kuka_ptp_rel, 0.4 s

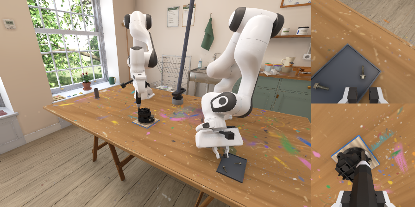R joints 11 1 27 141 -1 38 76, 439 -71 949, 0 0 -100, -62 -79 0, 30. L joints -43 28 29 137 -135 37 -32, 555 482 811, 55 45 -71, 64 -77 0, 16. Camera 1137 532 1252, -77 -52 -37, -56 83 0

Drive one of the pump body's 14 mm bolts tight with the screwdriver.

R: PTP_REL {A1 0.11, A2 -2.97, A3 0.07, A4 -0.26, A5 2.12, A6 2.88, A7 -1.49}
R: GRIP(0.0)
